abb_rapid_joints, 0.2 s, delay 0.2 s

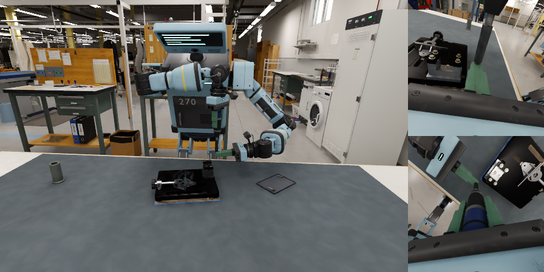R joints 118 -6 -81 84 91 -99 31, 414 119 1001, 0 0 -100, 86 -50 0, 31. L joints 37 48 -33 106 -52 51 -88, 413 128 860, 8 -99 -13, -100 -8 -1, 0. Torso joints 415. Base. Camera 1337 122 1271, -94 -6 -33, -7 100 1
T_ROB_R: MoveAbsJ [117.8,-6.5,-81.5,84.3,91.1,-98.5,31.3], vmax, fine, tool0;
T_ROB_R: g_MoveTo 31.3;
T_ROB_L: MoveAbsJ [36.9,47.7,-33.5,106.2,-51.7,51.0,-87.7], vmax, fine, tool0;
T_ROB_L: g_MoveTo 0.0;
Set_torso [415.1];
Set_base [0.0,0.0,0.0];

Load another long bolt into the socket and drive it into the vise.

T_ROB_R: MoveAbsJ [113.2,-7.3,-76.3,84.4,85.8,-103.7,31.2], vmax, fine, tool0;
T_ROB_R: g_MoveTo 0.2;
T_ROB_L: MoveAbsJ [36.9,47.9,-33.2,106.8,-51.5,50.7,-87.4], vmax, fine, tool0;
T_ROB_L: g_MoveTo 0.1;
Set_torso [413.1];
Set_base [-0.1,0.1,0.0];
